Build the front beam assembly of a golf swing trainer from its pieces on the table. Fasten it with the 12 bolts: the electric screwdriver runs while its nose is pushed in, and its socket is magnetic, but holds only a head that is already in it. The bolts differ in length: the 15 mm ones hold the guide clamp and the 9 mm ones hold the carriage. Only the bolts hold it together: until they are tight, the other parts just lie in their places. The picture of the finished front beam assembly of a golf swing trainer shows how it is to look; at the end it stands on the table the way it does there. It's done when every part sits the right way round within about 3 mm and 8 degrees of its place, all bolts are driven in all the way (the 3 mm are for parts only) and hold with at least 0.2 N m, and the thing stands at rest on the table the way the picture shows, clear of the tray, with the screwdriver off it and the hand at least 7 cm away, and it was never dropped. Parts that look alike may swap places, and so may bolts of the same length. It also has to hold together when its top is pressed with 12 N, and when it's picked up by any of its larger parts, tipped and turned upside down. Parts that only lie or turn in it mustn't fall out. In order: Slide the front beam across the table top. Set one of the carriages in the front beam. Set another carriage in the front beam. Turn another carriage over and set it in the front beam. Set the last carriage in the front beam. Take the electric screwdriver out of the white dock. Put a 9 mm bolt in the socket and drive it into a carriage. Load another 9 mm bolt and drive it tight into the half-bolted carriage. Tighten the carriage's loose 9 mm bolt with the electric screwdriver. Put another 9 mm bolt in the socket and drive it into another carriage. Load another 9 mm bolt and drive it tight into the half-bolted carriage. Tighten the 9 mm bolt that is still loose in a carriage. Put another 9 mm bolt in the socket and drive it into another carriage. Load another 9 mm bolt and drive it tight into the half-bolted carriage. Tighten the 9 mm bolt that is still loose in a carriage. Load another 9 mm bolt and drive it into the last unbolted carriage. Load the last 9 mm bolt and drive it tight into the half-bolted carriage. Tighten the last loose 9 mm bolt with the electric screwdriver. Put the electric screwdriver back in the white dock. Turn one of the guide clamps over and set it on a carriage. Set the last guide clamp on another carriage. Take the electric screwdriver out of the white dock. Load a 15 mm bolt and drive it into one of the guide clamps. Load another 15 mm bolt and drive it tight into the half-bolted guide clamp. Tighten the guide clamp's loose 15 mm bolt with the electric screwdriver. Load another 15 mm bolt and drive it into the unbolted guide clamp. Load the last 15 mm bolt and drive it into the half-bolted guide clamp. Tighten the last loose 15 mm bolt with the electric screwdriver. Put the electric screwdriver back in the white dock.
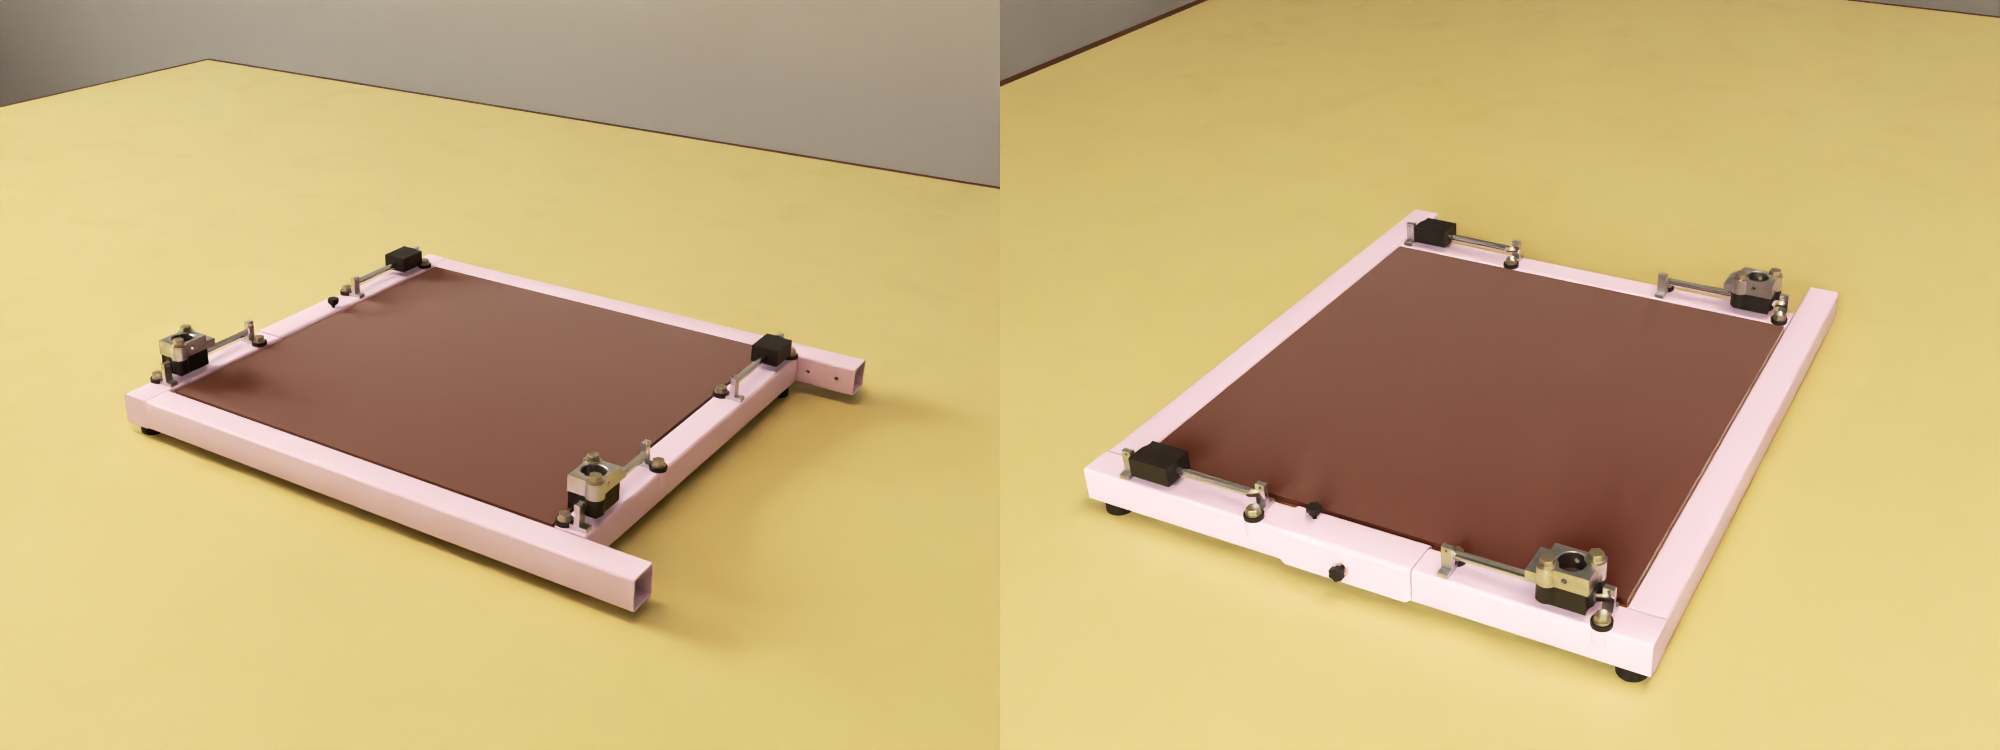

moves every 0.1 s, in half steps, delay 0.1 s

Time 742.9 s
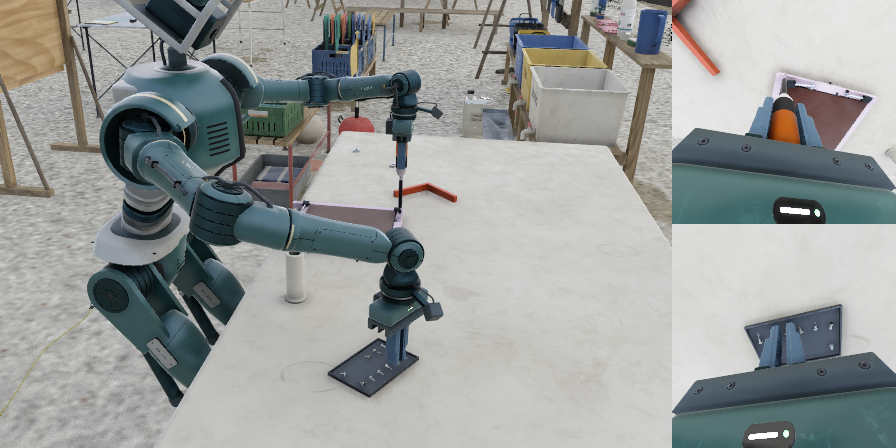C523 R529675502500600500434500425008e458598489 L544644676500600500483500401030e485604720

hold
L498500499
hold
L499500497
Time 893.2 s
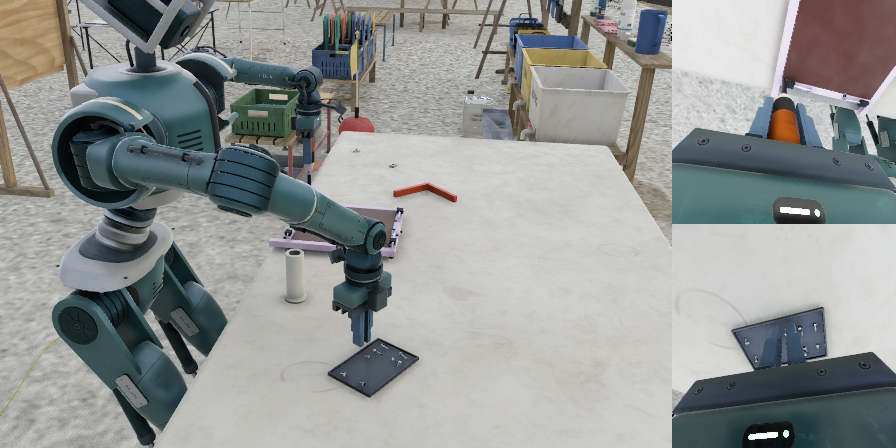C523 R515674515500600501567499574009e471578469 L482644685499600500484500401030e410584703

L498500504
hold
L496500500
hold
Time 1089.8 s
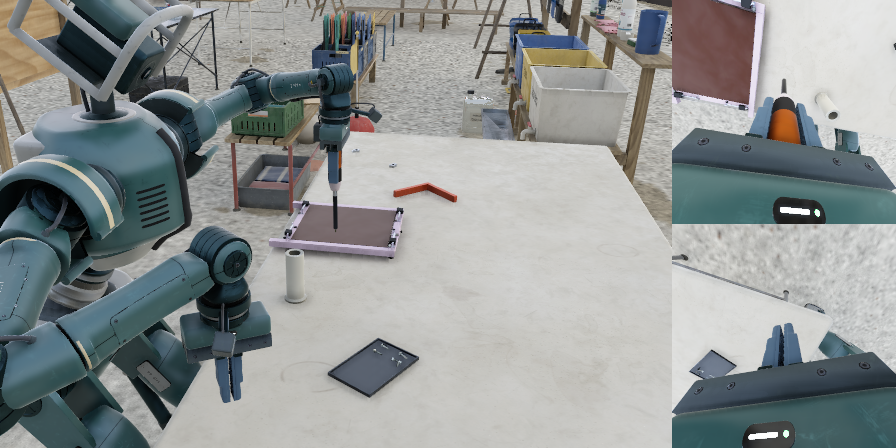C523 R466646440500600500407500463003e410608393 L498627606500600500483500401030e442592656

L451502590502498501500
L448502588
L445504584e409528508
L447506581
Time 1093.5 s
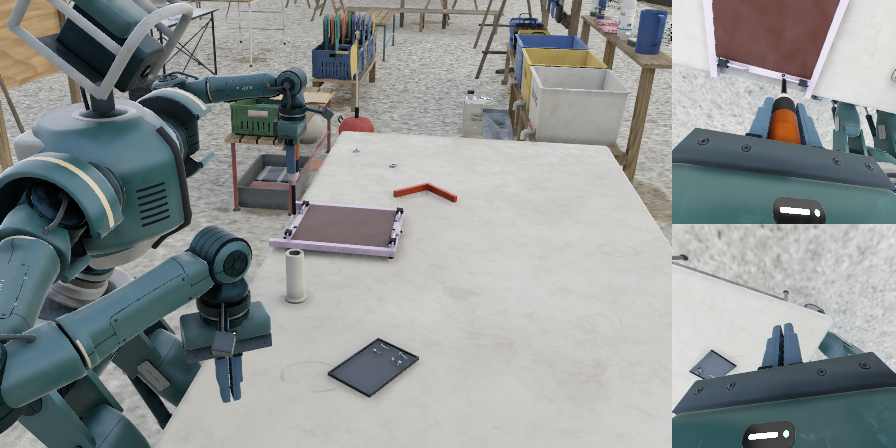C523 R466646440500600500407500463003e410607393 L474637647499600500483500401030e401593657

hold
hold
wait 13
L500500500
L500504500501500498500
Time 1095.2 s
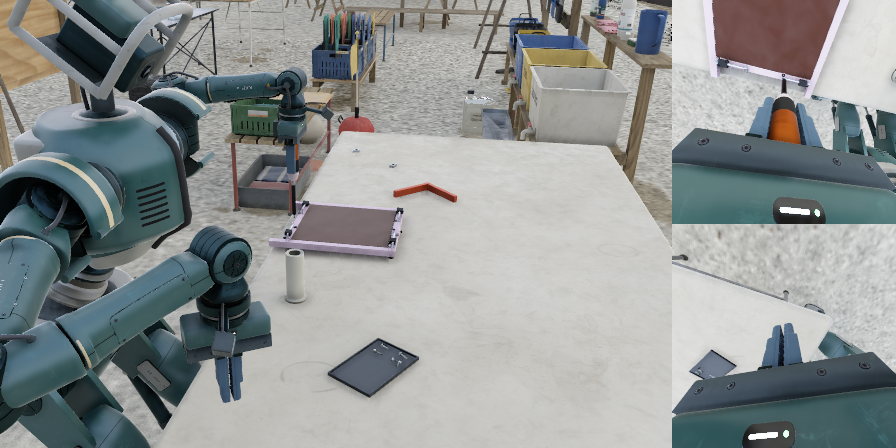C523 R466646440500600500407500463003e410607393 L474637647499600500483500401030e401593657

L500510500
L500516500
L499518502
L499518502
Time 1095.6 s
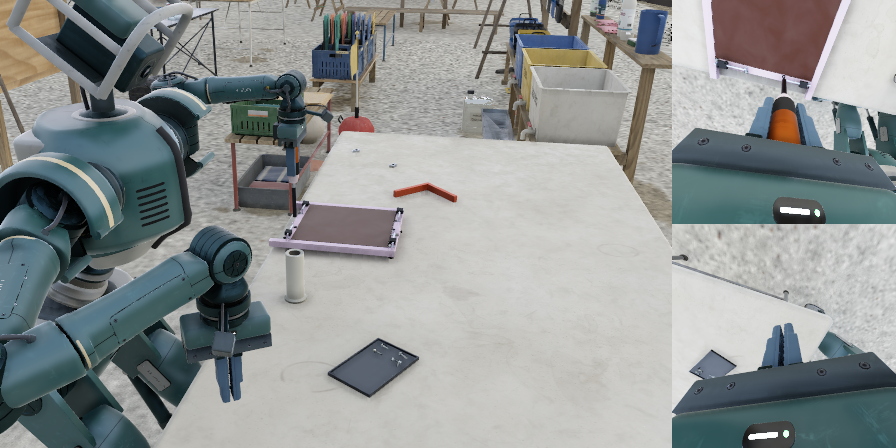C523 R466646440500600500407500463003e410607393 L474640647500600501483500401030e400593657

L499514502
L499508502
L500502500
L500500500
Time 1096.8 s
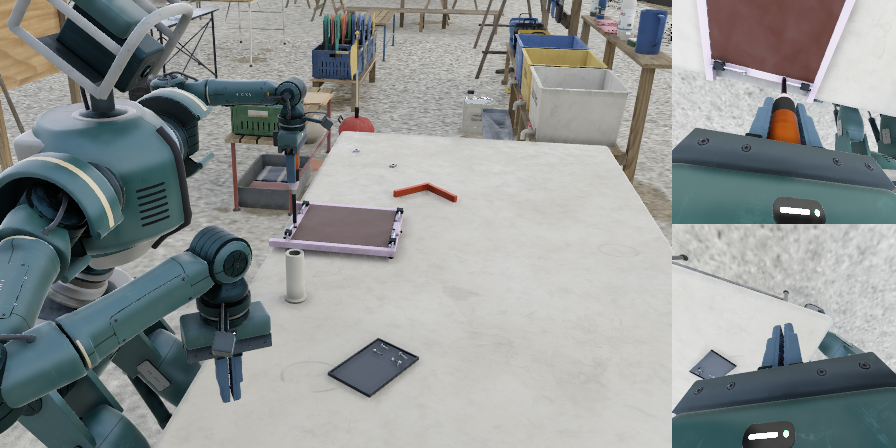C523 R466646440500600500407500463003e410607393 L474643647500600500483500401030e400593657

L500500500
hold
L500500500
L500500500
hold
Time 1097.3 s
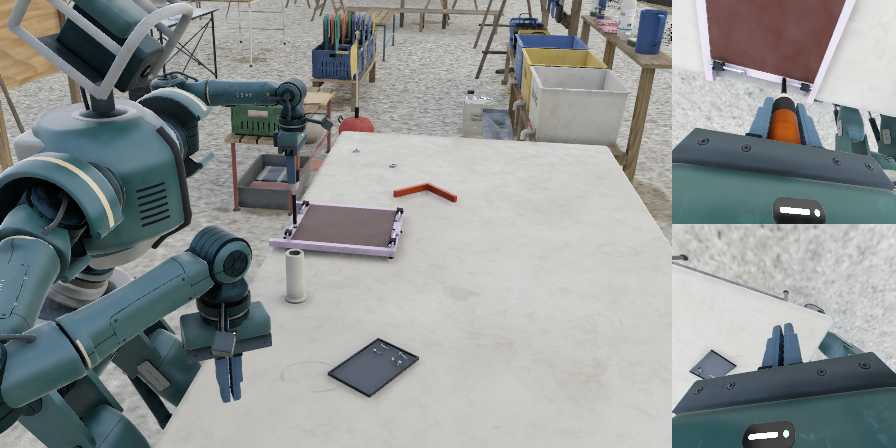C523 R466646440500600500407500463003e410607393 L474644647500600500483500401030e400593657

L500500500
hold
hold
hold
Le498436495
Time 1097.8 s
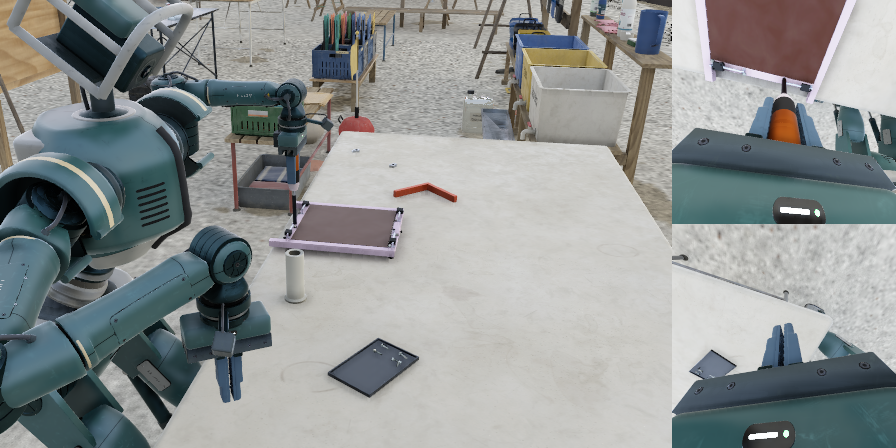C523 R466646440500600500407500463003e410607393 L474644647500600500483500401030e400593657

hold
L501498498
L503500499
L502502501
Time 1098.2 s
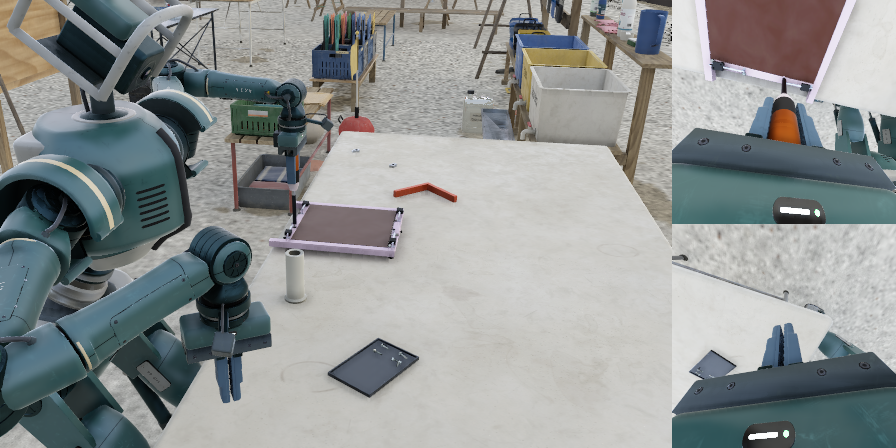C523 R466646440500600500407500463003e410608393 L474644647500600501483500401030e400585656

hold
hold
L500500500
L502500501
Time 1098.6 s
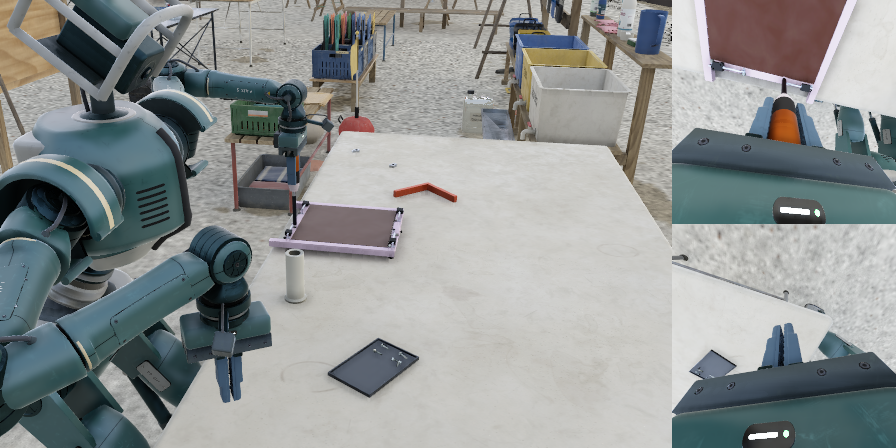C523 R466646440500600500407500463003e410608393 L474644647500600500483500401030e400585656

L503500499
hold
L500500500
L497500501
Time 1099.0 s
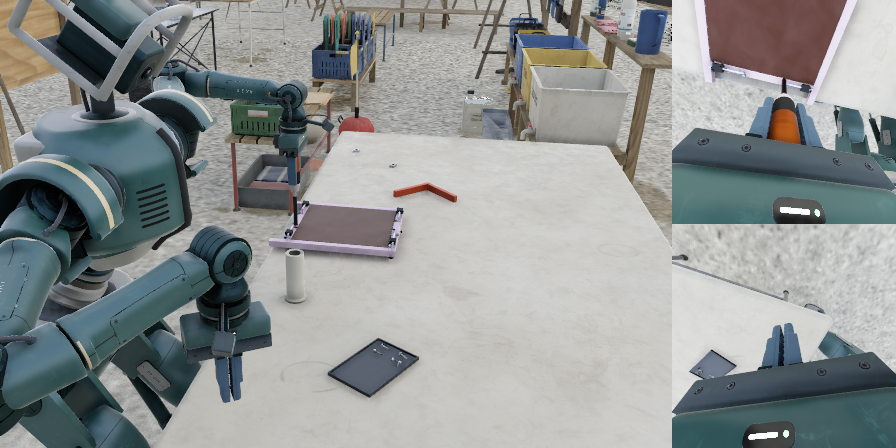C523 R466646440500600500407500463003e410608393 L475645647500600500483500401030e400585656

L497500501
L497500501
L497500501
hold
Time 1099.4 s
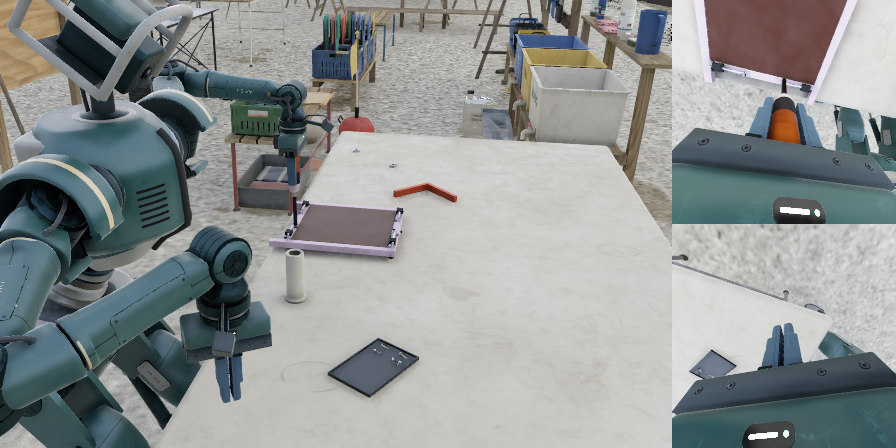C523 R466646440500600500407500463003e410608393 L474645647500600500483500401030e400585656

L498502499
L499502497
hold
L501500498
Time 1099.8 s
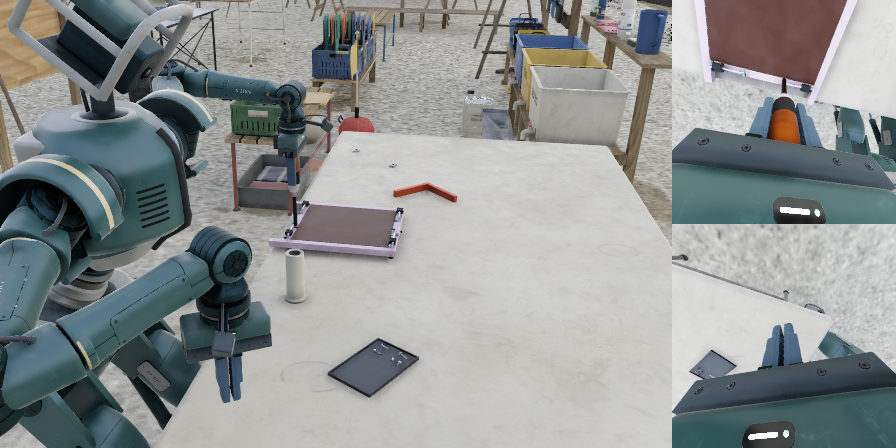C523 R466646440500600500407500463003e410608393 L474645647501600501484501401030e400585656

L502500501
L502502501
L501502503
L499500502
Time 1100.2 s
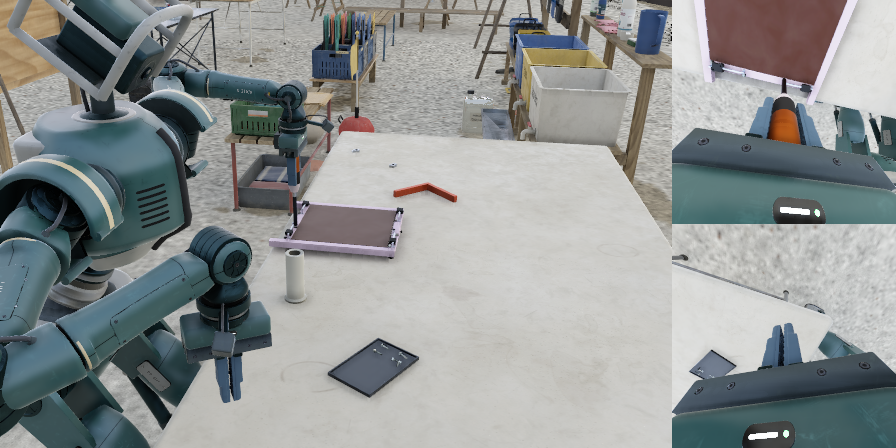C523 R466646440500600500407500463003e410608393 L475645647500600501484501401030e400585656

L495500502
hold
hold
hold
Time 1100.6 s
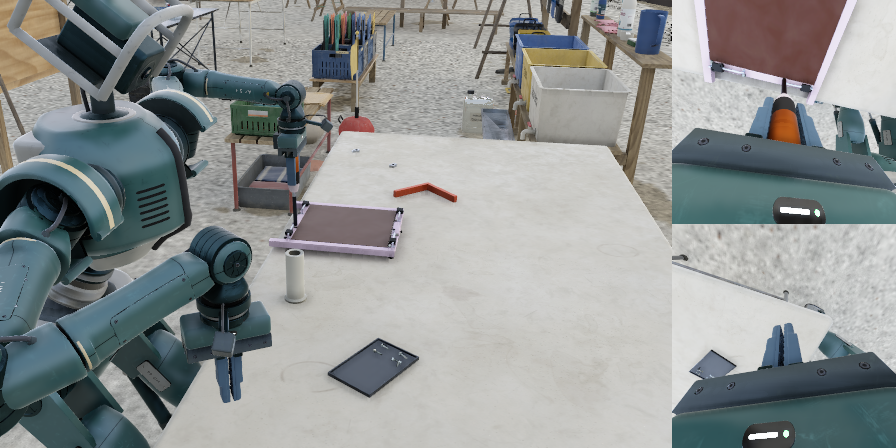C523 R466646440500600500407500463003e410608393 L474645647501600500483500401030e399584656

hold
Le524366472
hold
L501500498
L504502497502500505500
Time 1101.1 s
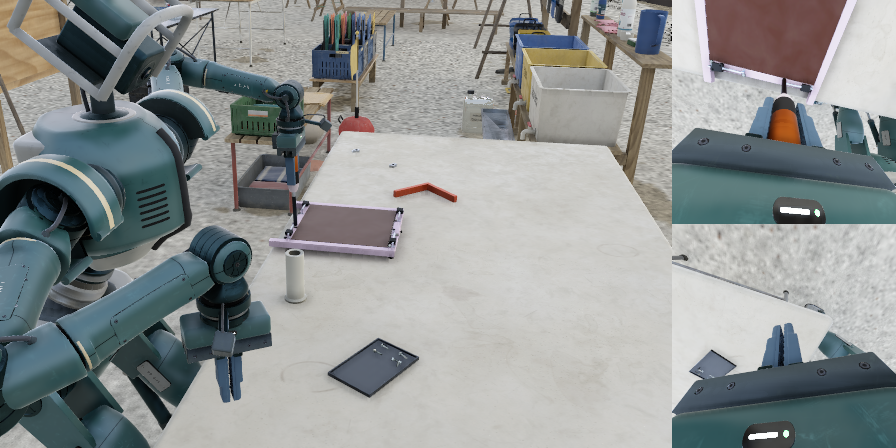C523 R466646440500600500407500463003e410608393 L474645647502600500484500401030e401568653

L503506499
L500512500
L500512500
L500510500
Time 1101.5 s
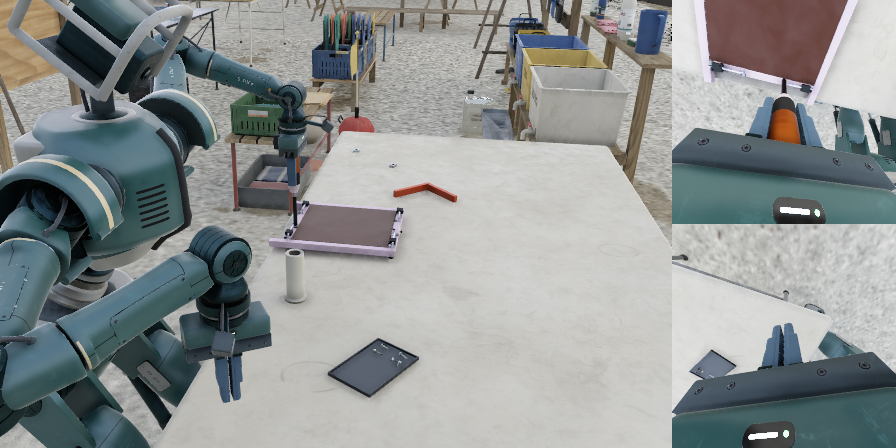C523 R466646440500600500407500463003e410608393 L474646647500600500484500401030e403568653

hold
hold
hold
hold
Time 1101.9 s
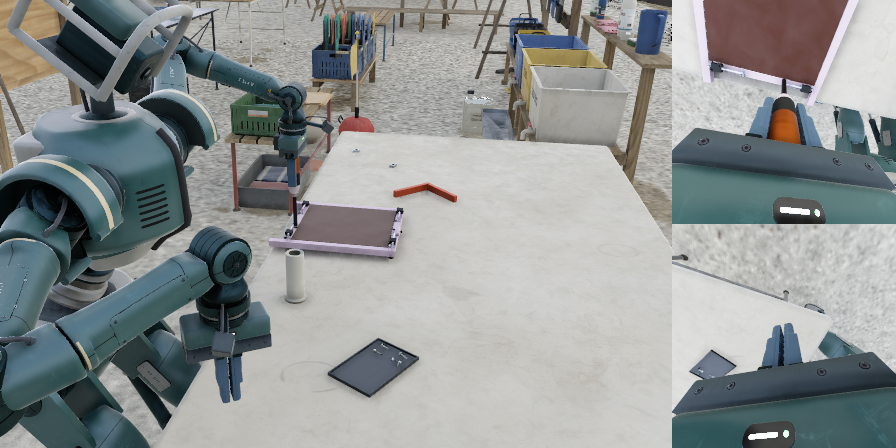C523 R466646440500600500407500463003e410608393 L475646647500600500484500401030e403568653

hold
hold
hold
hold
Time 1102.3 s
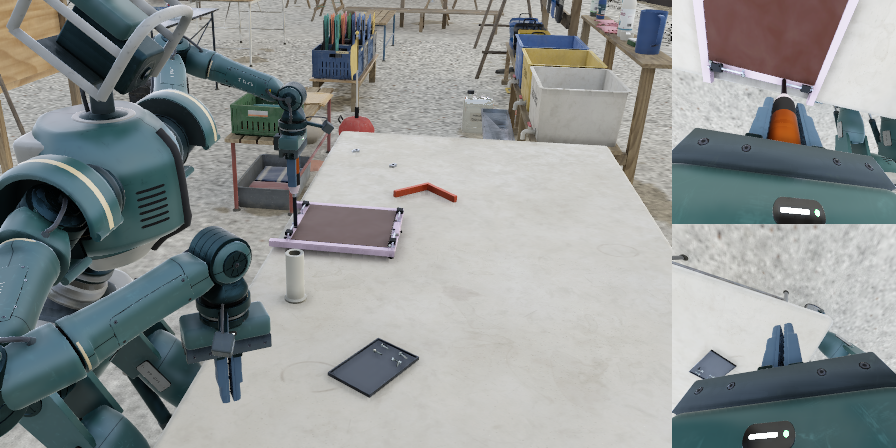C523 R466646440500600500407500463003e410608393 L475646647500600500484500401030e403568653

L498504499
L498498499
L498498499
hold
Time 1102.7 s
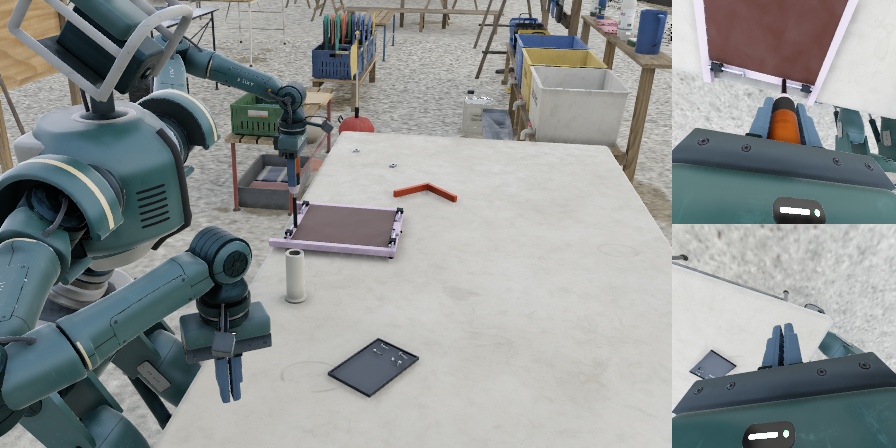C523 R466646440500600500407500463003e410608393 L474645647500600500484500401030e403568653

hold
hold
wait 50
L500500500
L501500498499498502500
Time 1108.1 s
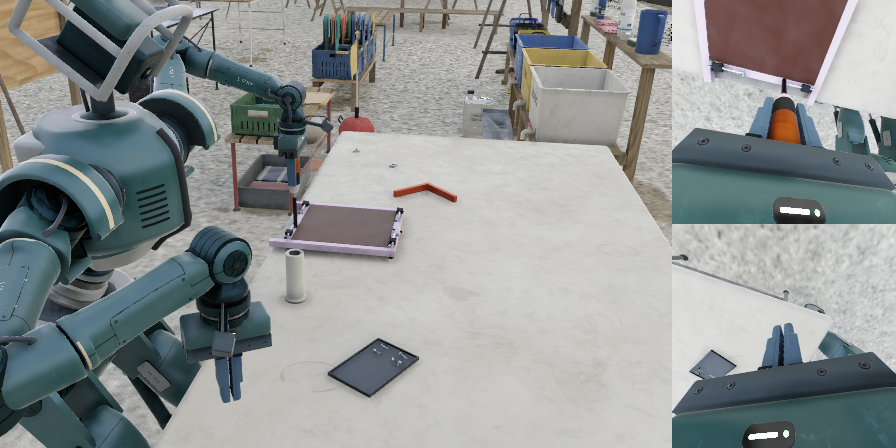C523 R466646440500600500407500463003e410608393 L474645647500600500484500401030e403568653

L501498498
L500490500500496500500
L502482501500494500500
L502470501500494500500
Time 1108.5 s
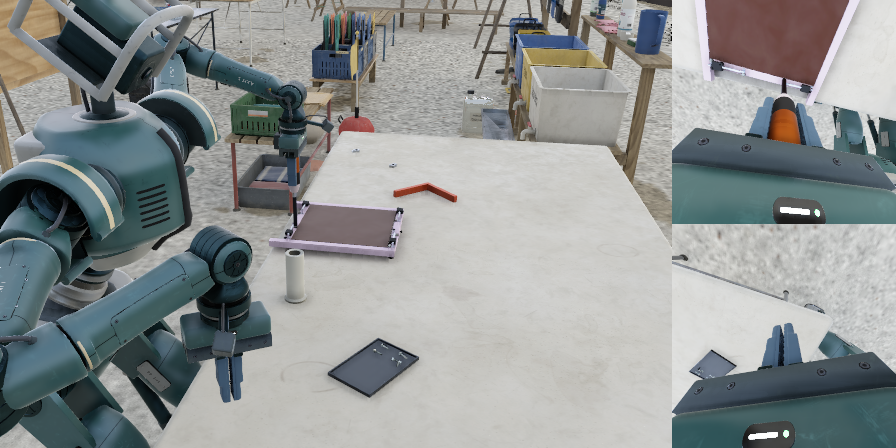C523 R466646440500600500407500463003e410608393 L475644647500600501487501401030e403567653

L502468501
L499466502500498500500
L500466500
L501466498
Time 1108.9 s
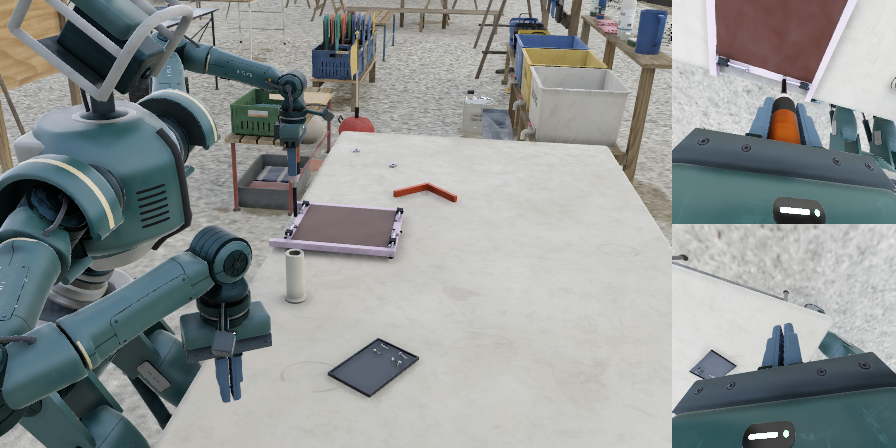C523 R466646440500600500407500463003e410608393 L475637647500600500489500401030e401566652

L501468498
L500470500
L500474500
L500484500
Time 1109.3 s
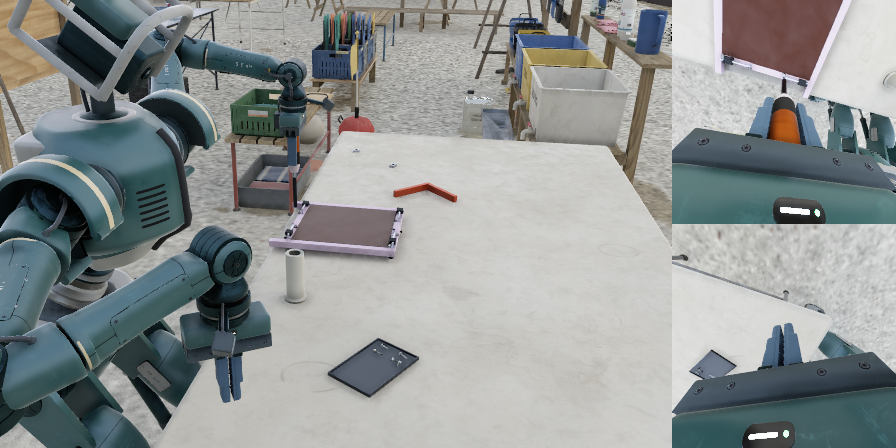C523 R466646440500600500407500463003e410608393 L475631647500600500489500401030e400565651

hold
hold
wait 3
B500503500
B500509501
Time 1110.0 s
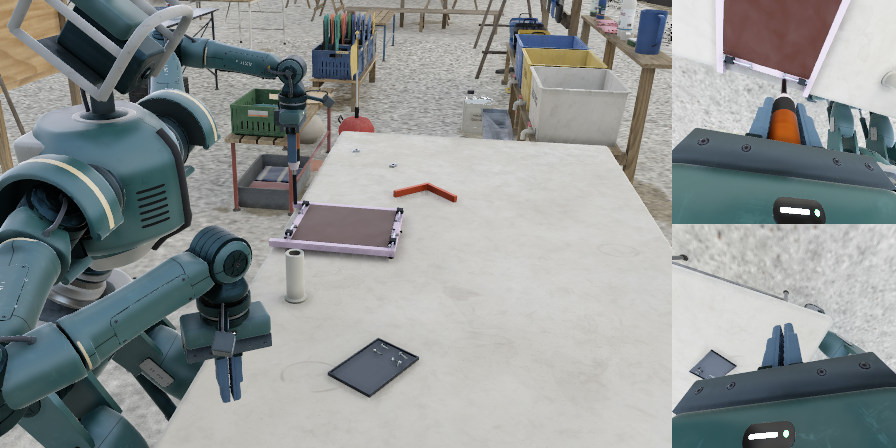C523 R466646440500600500407500463003e410608394 L475630647500600500489500401030e400565651

B499518503
B499525504
L499500502 B499530505
B499531505
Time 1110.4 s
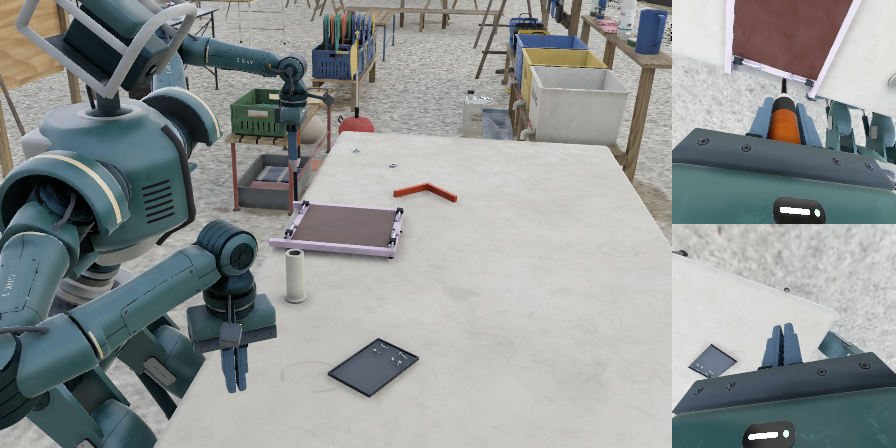C523 R468646449500600500407500462003e413608403 L475630656500600500490500401030e400565661

B499530505
B500526504
B500520503
B500512502
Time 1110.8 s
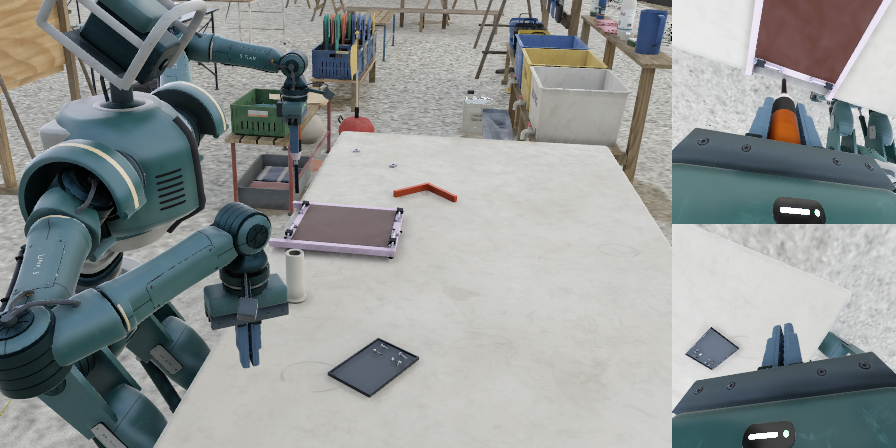C523 R471646462500600500408500461003e416608415 L475630669500600500491500400030e400565672

hold
hold
hold
hold
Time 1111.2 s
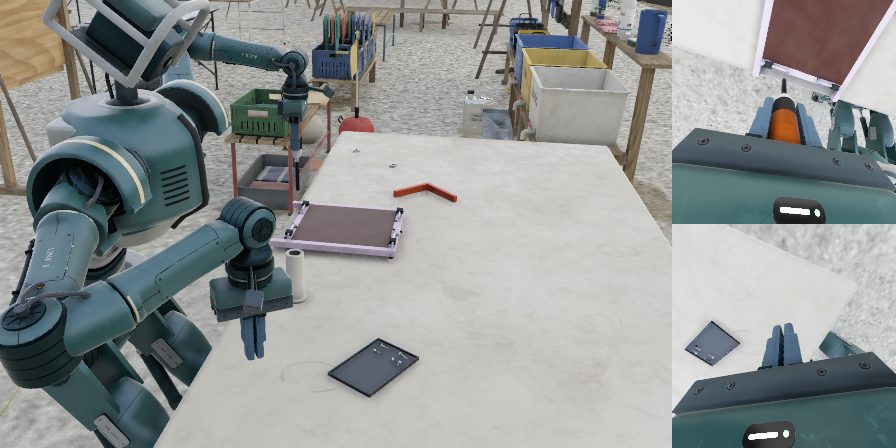C523 R471646464500600500408500461003e417608416 L475630671500600500491500400030e400565673

hold
hold
hold
hold
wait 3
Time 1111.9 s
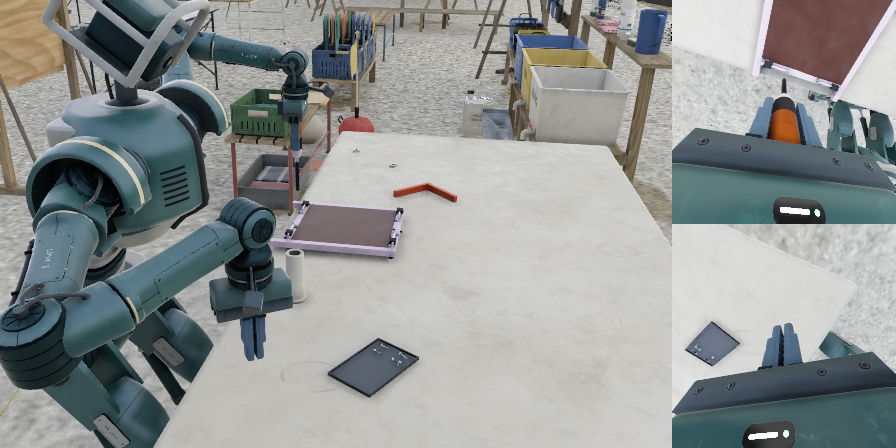C523 R471646464500600500408500461003e417608416 L475630671500600500491500400030e400565673

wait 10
R504500502
R510502507500498500500
R523506517500496500509
R538512527500494500500
R551516537500492500500e567520523
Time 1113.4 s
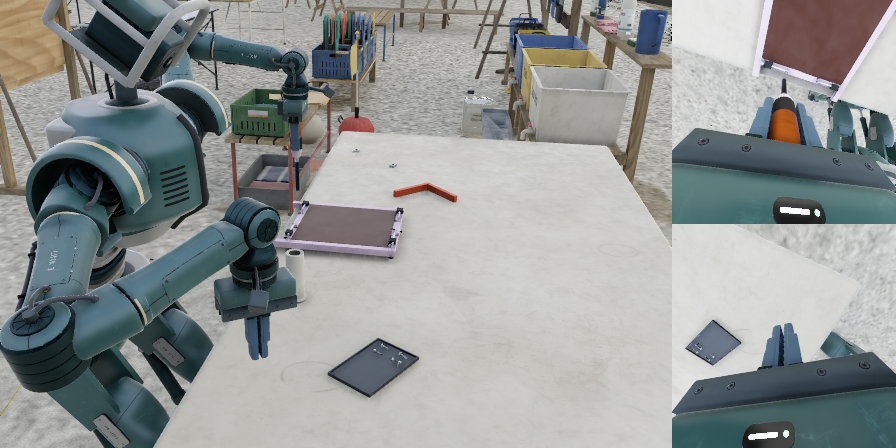C523 R475647467500600500409500459010e423612418 L475630671500600500491500400030e400565673

R562520545500490500500e577506526
R571520550500488500500
R574520552501488498500e581502539
R574520552501488498500
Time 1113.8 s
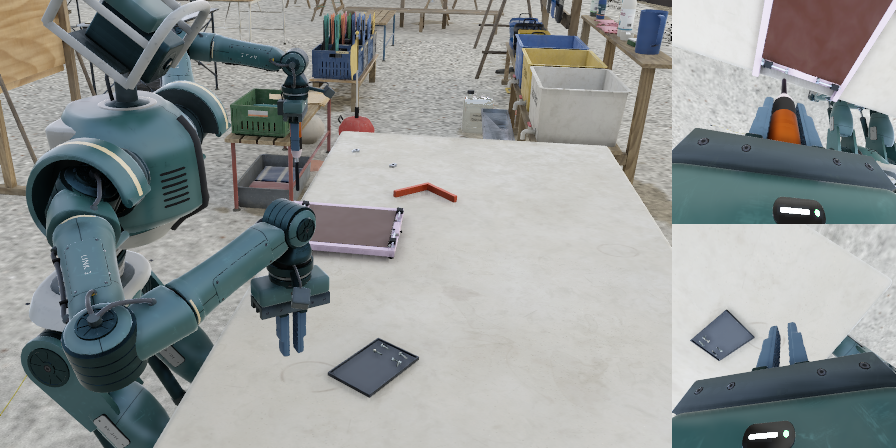C523 R489651477499600500412499452012e440614425 L475630671500600500491500400030e400566673

R573520553499488497500
R573520555500488500500
R575520554500488500500
R573522553501488498500
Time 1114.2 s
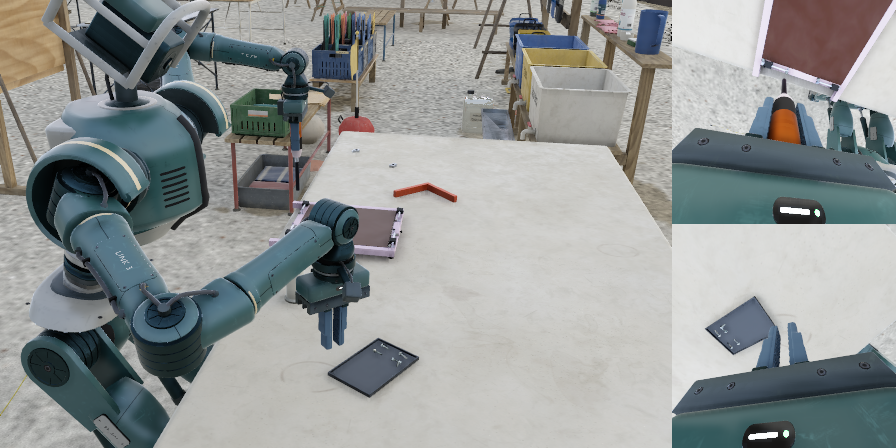C523 R505655488499600500417499444012e456616437 L475630671500600501491501400030e400566673

R570522551501488498500
R564524546501488498500
R565526544501488498500
R562532545501488498500
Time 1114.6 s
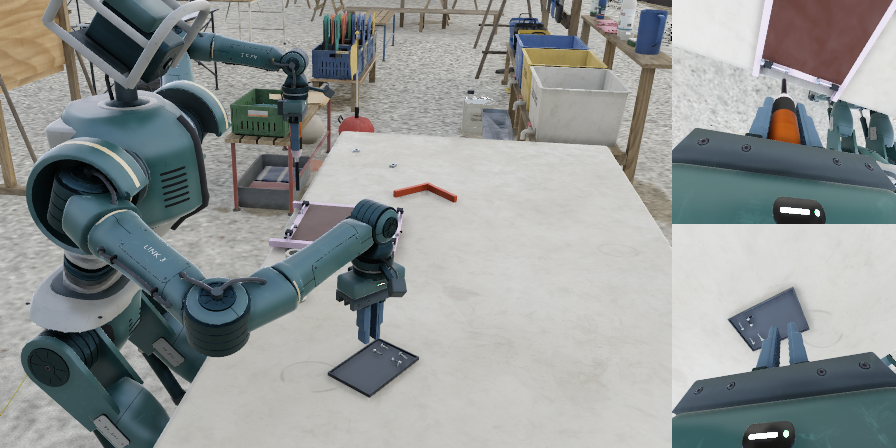C523 R519661499499600500422499437012e467617450 L475630671500600501491500400030e400566673

R557540547501488498500
R552544542501490498500
R545544534501492498500
R536536526501492498500
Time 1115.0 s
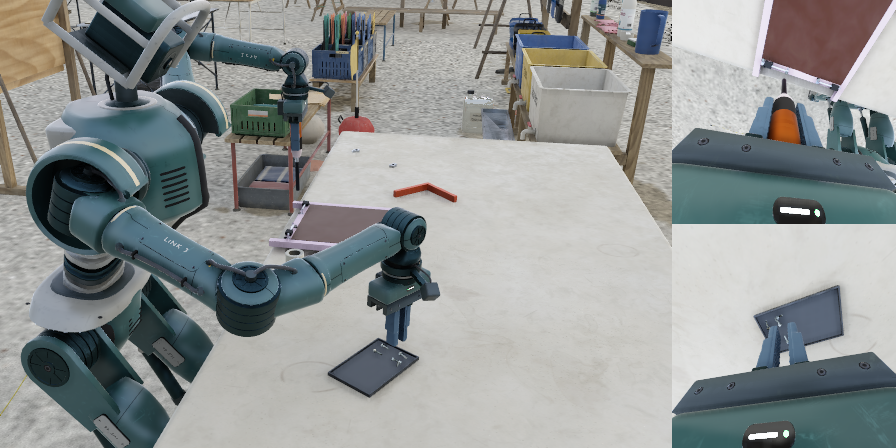C523 R532669508500600500428500431012e473618463 L475630671500600500491500400030e400566673

R524526515
R514516508
R507508504500498500500
R502502501
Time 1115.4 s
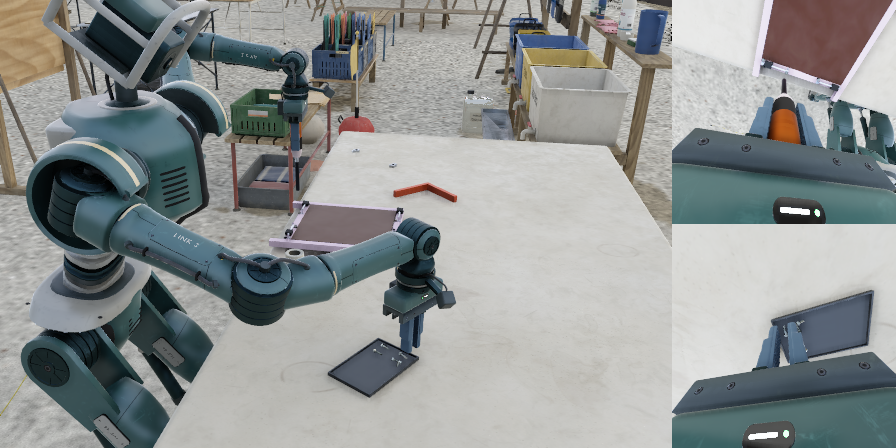C523 R536674511500600500430500429012e475619468 L475630671500600500491500400030e400566673

hold
hold
hold
hold
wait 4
